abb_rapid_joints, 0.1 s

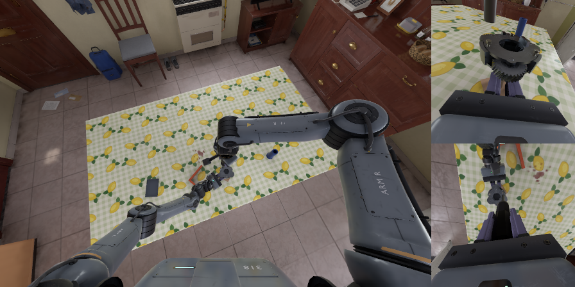R joints 87 16 -109 104 -71 -8 -131, 392 -42 309, 0 0 -100, 78 63 0, 32. L joints 18 9 -96 42 34 22 -134, 372 -66 51, 55 -79 -28, -82 -57 0, 15. Torso joints 717. Base. Head 0 69. Camera 216 0 984, 36 0 -93, 0 -100 0
T_ROB_R: MoveAbsJ [86.5,15.7,-109.0,104.0,-71.4,-7.9,-131.3], vmax, fine, tool0;
T_ROB_R: g_MoveTo 31.7;
T_ROB_L: MoveAbsJ [18.1,8.8,-95.7,42.5,33.8,22.0,-133.5], vmax, fine, tool0;
T_ROB_L: g_MoveTo 15.3;
Set_torso [716.8];
Set_base [0.0,0.0,0.0];
Set_head [0.0,68.8];

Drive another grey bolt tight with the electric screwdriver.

T_ROB_R: MoveAbsJ [86.3,15.5,-109.1,103.9,-71.2,-8.1,-131.2], vmax, fine, tool0;
T_ROB_R: g_MoveTo 0.4;
T_ROB_L: MoveAbsJ [18.1,8.7,-95.7,42.1,33.4,21.8,-133.5], vmax, fine, tool0;
T_ROB_L: g_MoveTo 0.5;
Set_base [0.1,-0.1,0.0];
Set_head [-0.1,68.8];
